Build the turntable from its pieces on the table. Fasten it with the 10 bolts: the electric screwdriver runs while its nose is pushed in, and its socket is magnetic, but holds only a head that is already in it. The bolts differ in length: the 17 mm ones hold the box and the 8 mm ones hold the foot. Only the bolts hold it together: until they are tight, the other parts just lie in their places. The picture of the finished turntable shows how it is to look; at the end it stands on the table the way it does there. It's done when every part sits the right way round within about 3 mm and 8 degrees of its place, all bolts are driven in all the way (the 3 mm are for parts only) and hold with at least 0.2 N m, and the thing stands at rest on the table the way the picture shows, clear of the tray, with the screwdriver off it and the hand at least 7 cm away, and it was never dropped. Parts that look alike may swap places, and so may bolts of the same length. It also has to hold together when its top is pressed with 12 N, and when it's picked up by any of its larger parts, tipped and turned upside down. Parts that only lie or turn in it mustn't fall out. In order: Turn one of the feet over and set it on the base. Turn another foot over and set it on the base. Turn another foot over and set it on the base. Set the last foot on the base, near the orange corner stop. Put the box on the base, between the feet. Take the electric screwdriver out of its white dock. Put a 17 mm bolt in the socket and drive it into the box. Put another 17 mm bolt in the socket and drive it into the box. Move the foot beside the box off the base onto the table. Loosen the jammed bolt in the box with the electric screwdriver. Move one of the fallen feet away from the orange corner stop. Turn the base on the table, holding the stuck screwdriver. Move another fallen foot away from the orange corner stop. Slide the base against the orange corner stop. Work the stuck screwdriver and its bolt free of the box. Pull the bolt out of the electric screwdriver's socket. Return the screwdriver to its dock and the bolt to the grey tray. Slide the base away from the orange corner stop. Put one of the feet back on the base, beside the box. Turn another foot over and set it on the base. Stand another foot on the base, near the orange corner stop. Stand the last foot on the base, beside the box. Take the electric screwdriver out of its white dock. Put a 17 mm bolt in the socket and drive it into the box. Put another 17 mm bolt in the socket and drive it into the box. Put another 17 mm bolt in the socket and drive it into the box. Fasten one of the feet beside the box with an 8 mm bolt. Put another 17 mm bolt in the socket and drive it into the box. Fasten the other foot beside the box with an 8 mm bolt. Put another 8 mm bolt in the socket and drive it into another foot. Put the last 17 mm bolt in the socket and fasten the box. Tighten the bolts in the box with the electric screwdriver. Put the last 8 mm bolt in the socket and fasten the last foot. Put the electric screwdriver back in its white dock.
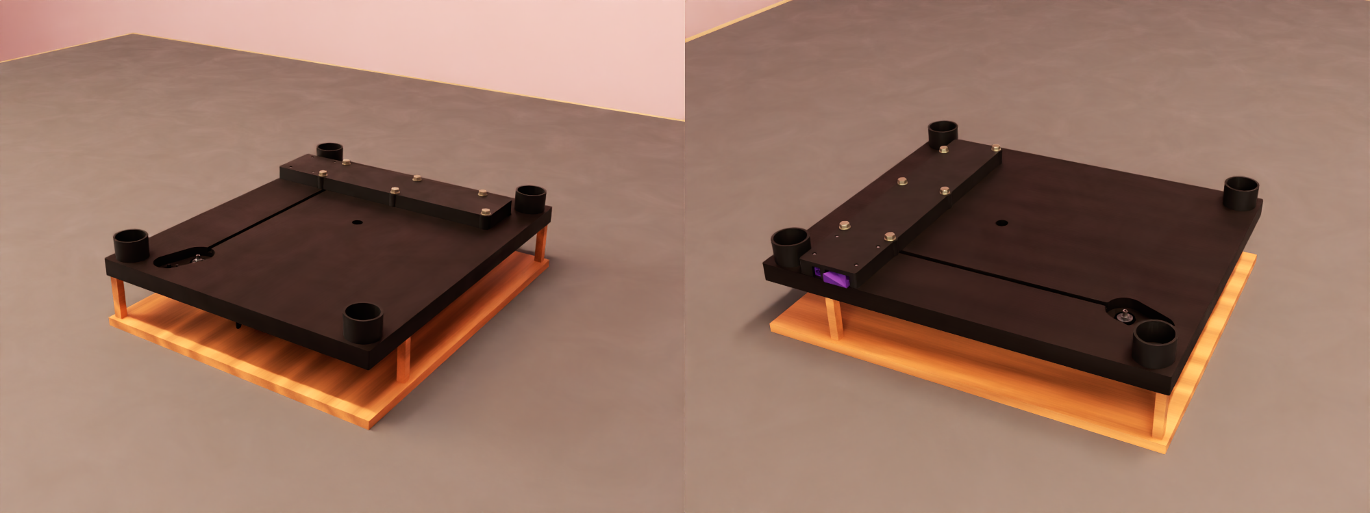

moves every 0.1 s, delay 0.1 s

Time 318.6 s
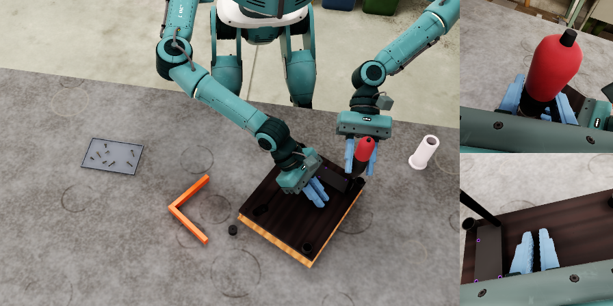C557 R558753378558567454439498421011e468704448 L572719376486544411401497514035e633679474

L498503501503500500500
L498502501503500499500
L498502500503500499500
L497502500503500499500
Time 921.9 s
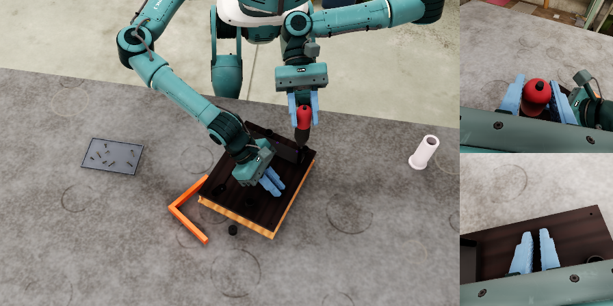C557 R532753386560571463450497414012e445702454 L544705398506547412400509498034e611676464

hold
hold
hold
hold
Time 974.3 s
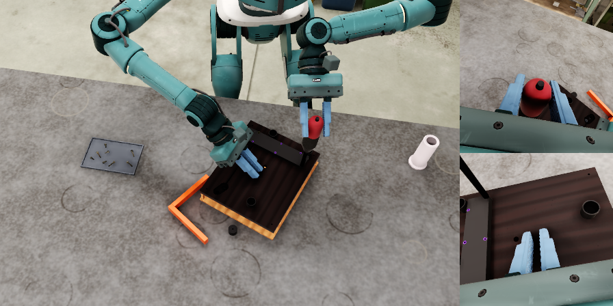C557 R519753398561570462450497413012e429700463 L549706391502555417400501499034e616678465

hold
hold
L510506492
L511506492501498498500
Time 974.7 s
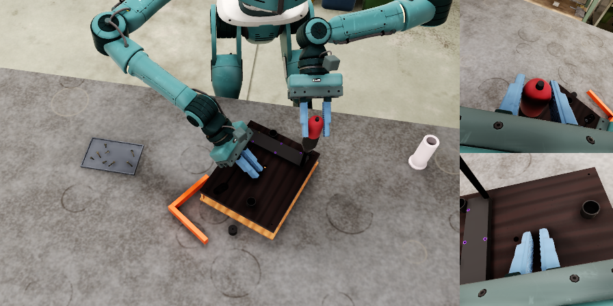C557 R519753398561570462450497413012e429700463 L549706391502555417400501499034e616678465

L512506492
L512506492
hold
L511506492
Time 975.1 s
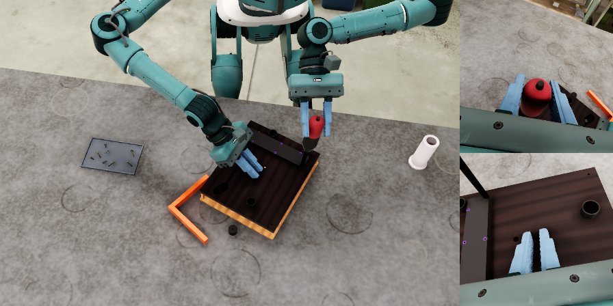C557 R519753398561570462450497413012e429700463 L549706391501555416400501499034e617679465

hold
hold
L511506492502498497500
hold
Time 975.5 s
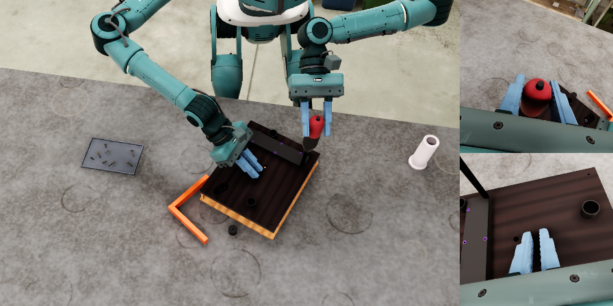C557 R519753398561570462450497413012e429700463 L549706391501555416400500499034e617679465

hold
hold
hold
hold
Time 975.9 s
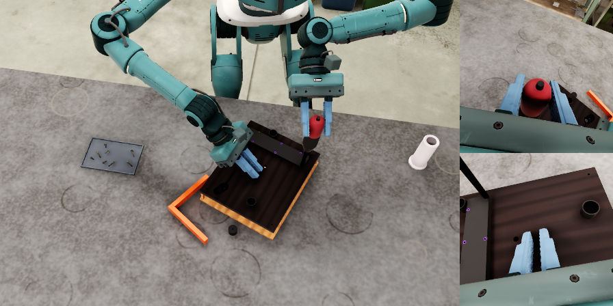C557 R519753398561570462450497413012e429700463 L549706391501555416400500499034e617679465

hold
hold
hold
hold
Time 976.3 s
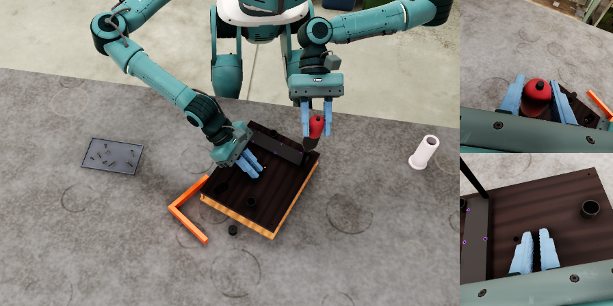C557 R519753398561570462450497413012e429700463 L549706391501555417400501499034e617679465

hold
hold
L511506492
hold
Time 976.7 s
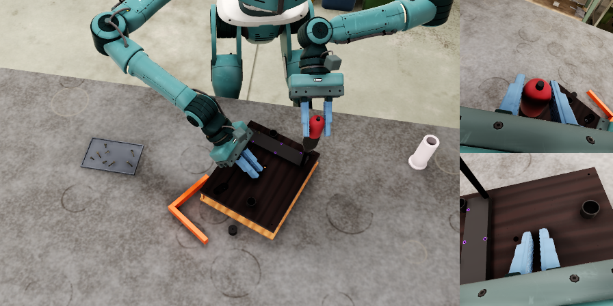C557 R519753398561570462450497413012e429700463 L549706391501555417400500499034e617679465

hold
hold
hold
hold
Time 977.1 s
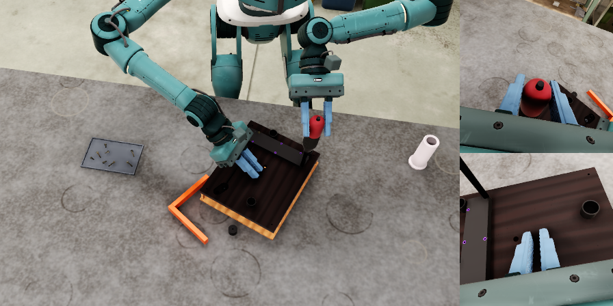C557 R519753398561570462450497413012e429700463 L549706391501555417400501499034e617679465

hold
hold
hold
hold
